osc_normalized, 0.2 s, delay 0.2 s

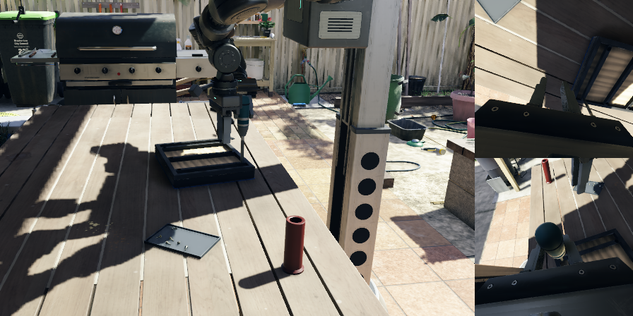R 296 106 199, -8 77 -64, 99 11 1, 36. L 367 281 181, 0 0 -100, 25 -97 0, 28. Base. Camera 453 1439 543, -10 -93 -34, -99 10 2

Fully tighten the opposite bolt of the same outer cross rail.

[0.000, -0.004, -0.001, -0.006, -0.012, -0.005, 0.99, 0.000, 0.000, 0.000, 0.000, 0.000, 0.000, 0.48, 0.000, 0.000, 0.000]
